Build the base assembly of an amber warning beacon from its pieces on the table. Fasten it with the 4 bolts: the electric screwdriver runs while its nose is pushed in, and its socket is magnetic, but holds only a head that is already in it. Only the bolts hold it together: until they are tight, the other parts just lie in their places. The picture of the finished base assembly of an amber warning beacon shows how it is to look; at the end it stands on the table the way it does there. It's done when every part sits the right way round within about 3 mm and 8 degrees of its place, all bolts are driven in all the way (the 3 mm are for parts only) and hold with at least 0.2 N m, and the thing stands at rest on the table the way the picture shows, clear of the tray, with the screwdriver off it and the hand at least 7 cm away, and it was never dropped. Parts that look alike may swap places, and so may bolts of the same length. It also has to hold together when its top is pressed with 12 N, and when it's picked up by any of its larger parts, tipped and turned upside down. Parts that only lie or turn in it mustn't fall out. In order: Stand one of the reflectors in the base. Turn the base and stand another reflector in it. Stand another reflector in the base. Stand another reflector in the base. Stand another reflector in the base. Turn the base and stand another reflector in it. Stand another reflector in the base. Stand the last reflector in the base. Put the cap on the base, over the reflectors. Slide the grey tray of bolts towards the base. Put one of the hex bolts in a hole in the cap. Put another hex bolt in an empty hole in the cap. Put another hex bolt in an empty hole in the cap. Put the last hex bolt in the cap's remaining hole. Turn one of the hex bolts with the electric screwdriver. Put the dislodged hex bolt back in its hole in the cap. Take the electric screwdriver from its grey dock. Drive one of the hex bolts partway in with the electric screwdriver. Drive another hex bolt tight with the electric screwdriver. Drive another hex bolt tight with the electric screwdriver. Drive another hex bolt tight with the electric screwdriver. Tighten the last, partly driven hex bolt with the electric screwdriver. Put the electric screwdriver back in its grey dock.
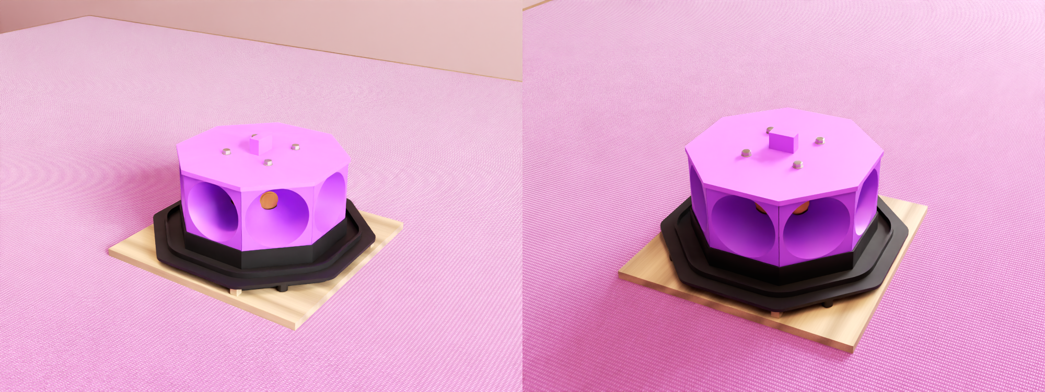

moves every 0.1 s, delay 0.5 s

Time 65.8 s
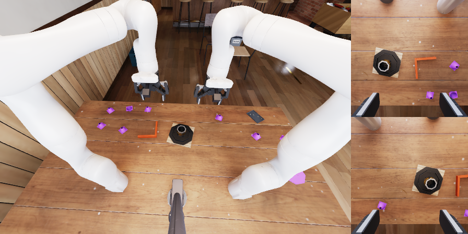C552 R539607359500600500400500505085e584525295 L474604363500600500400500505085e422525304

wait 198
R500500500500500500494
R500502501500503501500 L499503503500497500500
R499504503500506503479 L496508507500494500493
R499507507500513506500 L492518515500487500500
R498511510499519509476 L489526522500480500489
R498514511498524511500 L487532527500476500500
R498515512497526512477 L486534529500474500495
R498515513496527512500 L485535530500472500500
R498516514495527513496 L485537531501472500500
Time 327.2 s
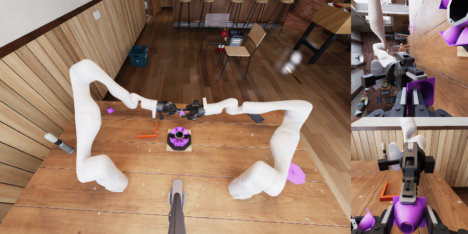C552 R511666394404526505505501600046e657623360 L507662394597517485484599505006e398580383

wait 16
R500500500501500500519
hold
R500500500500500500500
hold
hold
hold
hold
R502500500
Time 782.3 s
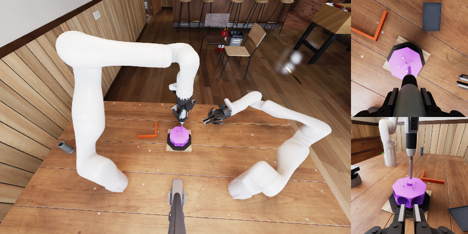C552 R548662374410533472470500595012e674636339 L510633363500600500589500545034e436539344

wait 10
L500500500
L500503501
L499507501
L499513501
L499515502
L499513502e500504507
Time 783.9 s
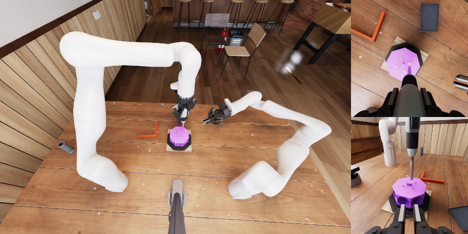C552 R548662374410533472470500595012e674637338 L511633364500600500589500545034e437540345

L499509500
L500505500
L500502500
L500501500
L500501500
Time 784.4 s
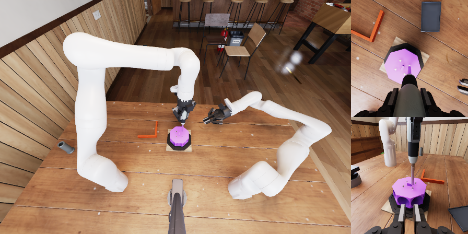C552 R548662374410533472470500596012e674636338 L511639365500600500589500545034e437541346

L500502500
L500502500
L500502500
hold
L500501500
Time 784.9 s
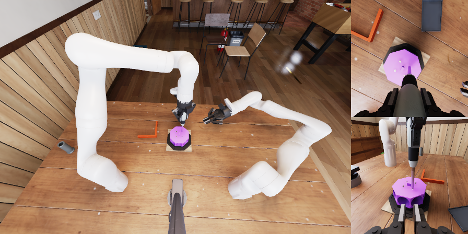C552 R548662374410533472470500595012e674636339 L511642365500600500589500545034e437541347

hold
hold
hold
hold
hold
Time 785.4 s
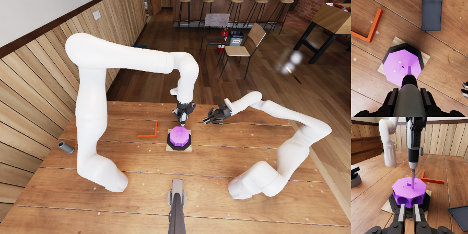C552 R548662374410533472470500595012e674636339 L511642365500600500589500545034e437542348

hold
hold
L500503500
L500504500
L500505500
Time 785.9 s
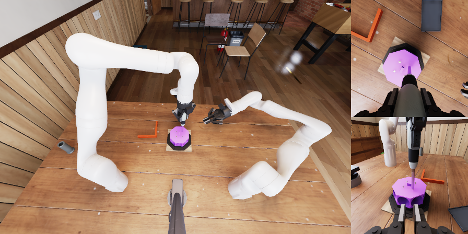C552 R548662374410533472470500595012e674636339 L511642365500600500589500545034e437542348

L499505500
L499505500
L499505500
L499506500
hold
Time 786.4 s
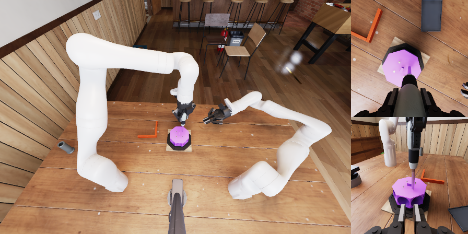C552 R548662374410533472470500595012e674636339 L511643365500600501589500545034e437542348

hold
hold
hold
hold
Le511490480
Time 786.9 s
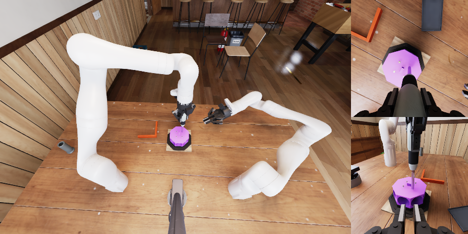C552 R548662374410533472470500595012e674636339 L511644365500600500589500545034e437542348

hold
hold
hold
hold
L500505501
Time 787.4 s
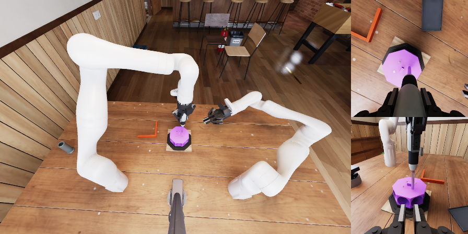C552 R548662374410533472470500595012e674636339 L511644365500600500589500545034e438542348

L500506500
hold
L500505500
L500506500
hold
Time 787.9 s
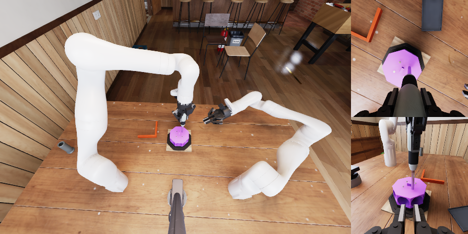C552 R548662374410533472470500595012e674637339 L511644365500600500589500545034e440539343

L500506500
hold
L499507500
hold
hold
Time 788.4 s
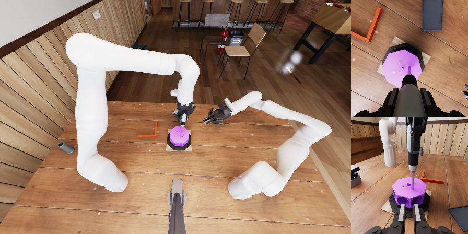C552 R548662374410533472470500595012e674636339 L511644365500600500589500545034e440539343

hold
hold
hold
hold
hold
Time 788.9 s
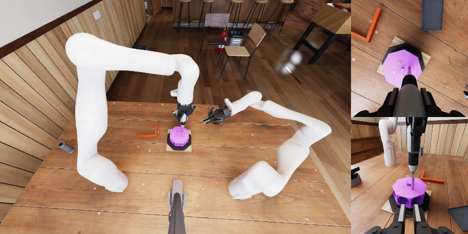C552 R548662374410533472470500595012e674636339 L511645365500600500589500545034e440539343

L500507501
hold
hold
hold
L499506500
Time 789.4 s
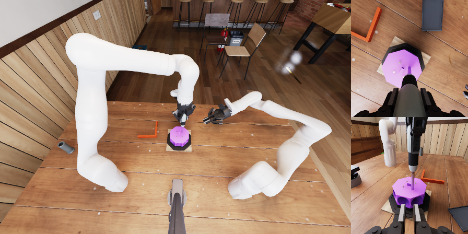C552 R548662374410533472470500595012e674636339 L511645365500600500589500545034e440539343

hold
hold
hold
hold
hold
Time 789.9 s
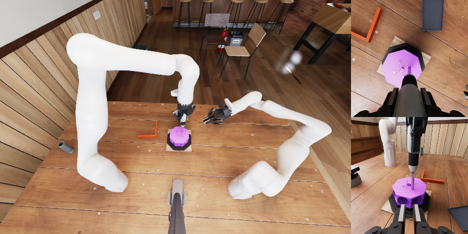C552 R548662374410533472470500595012e674636339 L511645365500600500589500545034e441540343

hold
hold
hold
hold
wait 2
Le527485457
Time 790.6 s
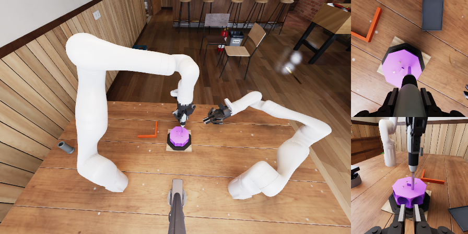C552 R548662374410533472470500595012e674636339 L511645365500600500589500545034e440539343

hold
hold
hold
hold
hold
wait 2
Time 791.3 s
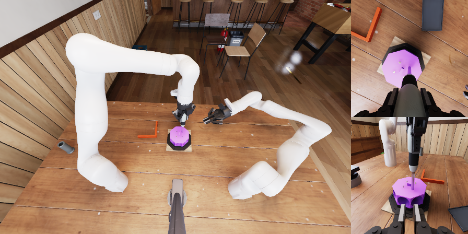C552 R549665371410533472470500596012e675640336 L512648363500600500589500545034e445540334

hold
hold
hold
hold
hold
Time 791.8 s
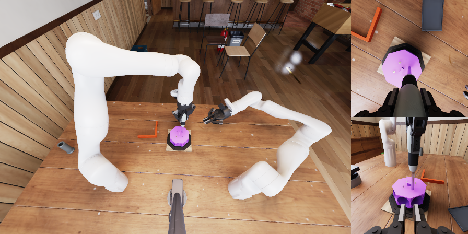C552 R548662374410533472470500595012e674637339 L511645365500600500589500545034e447536332

hold
hold
hold
hold
hold
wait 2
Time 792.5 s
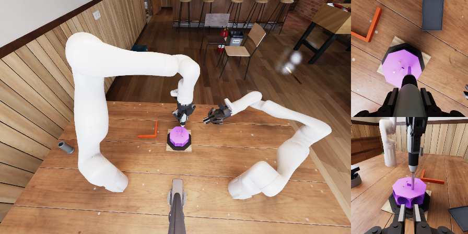C552 R548662374410533472470500595012e674636339 L511645365500600500589500545034e447536332

hold
hold
hold
hold
hold
hold
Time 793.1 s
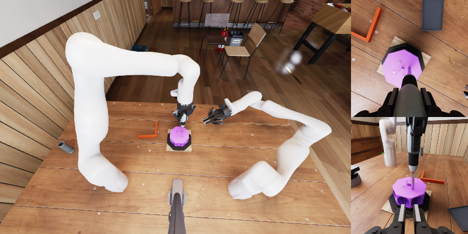C552 R548662374410533472470500595012e674636339 L511645365500600500589500545034e447536332

hold
hold
hold
hold
hold
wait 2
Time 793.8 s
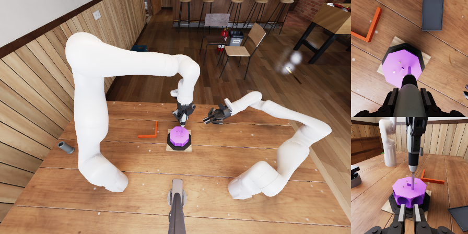C552 R548662374410533472470500595012e674636339 L511645365500600500589500545034e447536332

hold
hold
hold
hold
hold
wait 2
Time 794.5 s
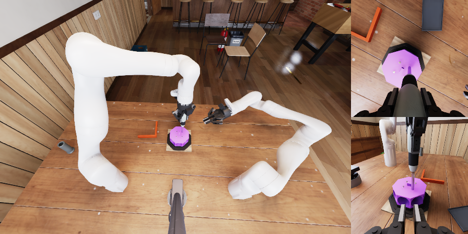C552 R548662374410533472470500595012e674636339 L511645365500600500589500545034e447536332

hold
hold
hold
hold
L500505500
L500504500
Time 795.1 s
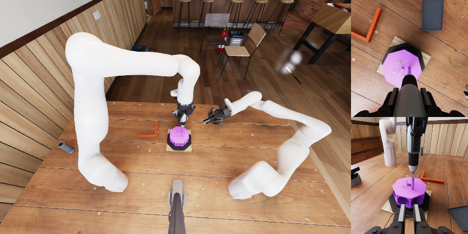C552 R548662374410533472470500595012e674636339 L511645365500600500589500545034e447536332

L500501500
L500499500
L500497500
L500494500
L500490500
L499484500
L495481500
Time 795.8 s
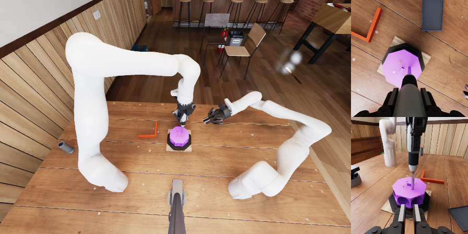C552 R548662374410533472470500595012e674636339 L511644365500600500589500545034e447536332

L489482500
L484484500
L482487499
L485492499
L491494500
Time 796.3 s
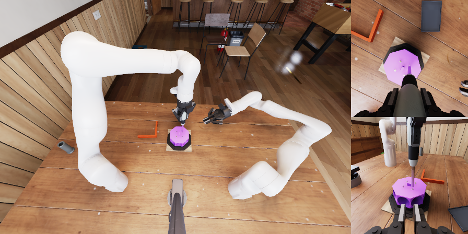C552 R548662374410533472470500595012e674637339 L511640365500600500589500545034e446535330

L495498499
L498498500
hold
hold
hold
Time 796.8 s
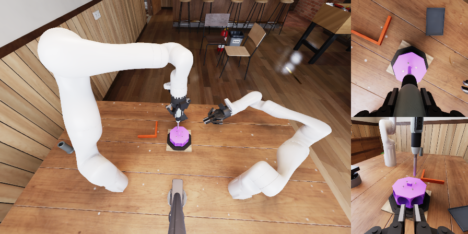C552 R548662374410533472470500596012e674636338 L503633365500600500589500545034e439531325

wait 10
L500502500
L500506501
L500513501
L500516502
L499515502
L499510502
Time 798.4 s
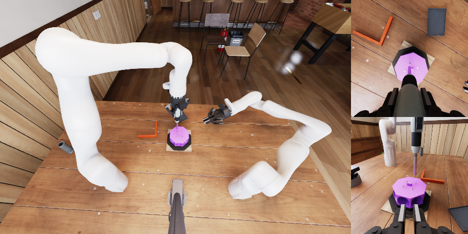C552 R548662374410533472470500595012e674636339 L502633365500600500589500545034e439531325

L499505501
L500502500
L500501500
L500502500
L499502500
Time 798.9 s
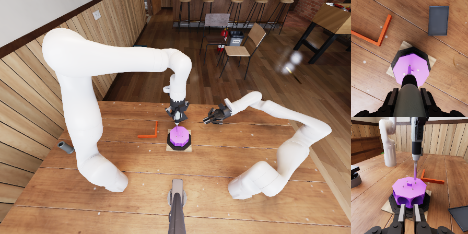C552 R548662374410533472470500596012e674636338 L502640365500600500589500545034e440532327

L500502500
L500501501
L500501500
L500501500
hold
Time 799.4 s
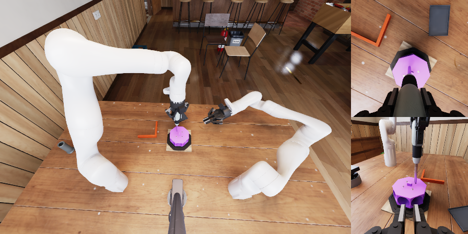C552 R548662374410533472470500596012e674636338 L502642365500600500589500545034e440532327

hold
hold
hold
hold
hold
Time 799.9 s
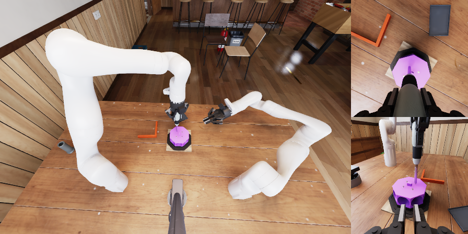C552 R548662374410533472470500595012e674636339 L502642366500600500589500545034e440532328

hold
L500502500
L500504500
L500505500
L499505500
hold
L500504500
L500505500
L500505500
L500505500
hold
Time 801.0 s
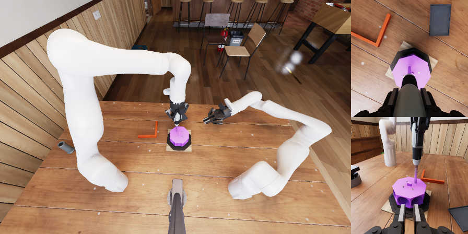C552 R548662374410533472470500595012e674636339 L502643366500600500589500545034e441533328

hold
hold
hold
Le503499496
hold
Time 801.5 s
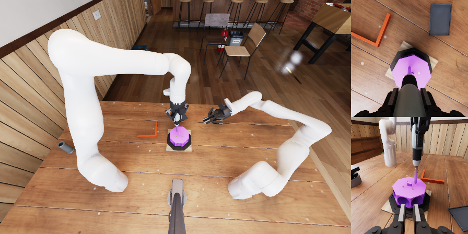C552 R548662374410533472470500595012e674636339 L502644366500600500589501545034e441533328

hold
hold
L500504499
L499505499
L499505500
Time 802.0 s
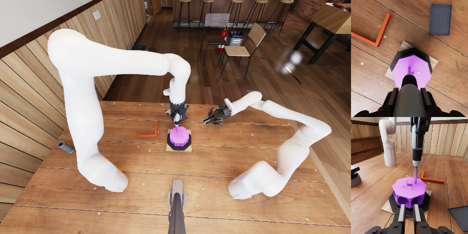C552 R548662374410533472470500596012e674636339 L502644366500600500589500545034e441533328

L500506500
L500507500
hold
hold
hold
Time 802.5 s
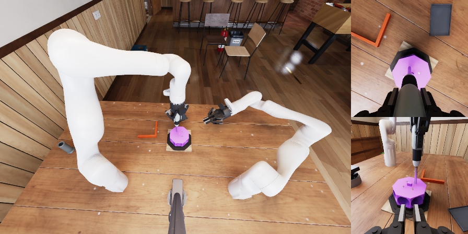C552 R548662374410533472470500595012e674636339 L502644365500600500589500545034e442532327

hold
hold
L499507500
hold
hold
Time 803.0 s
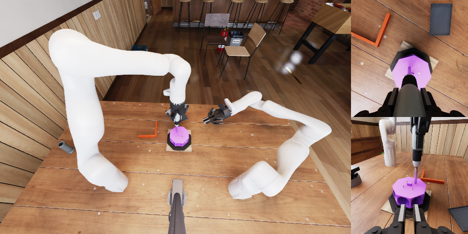C552 R548662374410533472470500595012e674636339 L502644366500600500589500545034e442533327

hold
hold
hold
L500507499
hold
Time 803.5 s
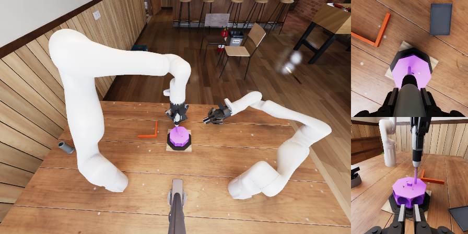C552 R548662374410533472470500596012e674636339 L502645366500600500589501545034e442533328

L500506500
hold
hold
hold
hold
